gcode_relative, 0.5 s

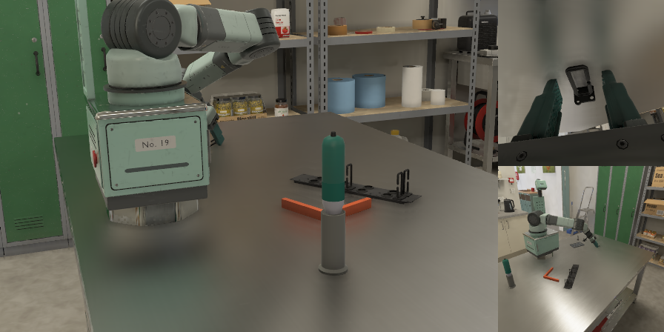R 273 531 18, 46 40 -79, -65 76 2, 46. Camera -203 -1332 449, 29 92 -26, 95 -31 -3

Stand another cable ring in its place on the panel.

G91 G1 X0.0 Y-0.1 Z0.0 A0.3 B0.0 C0.0 S0.0
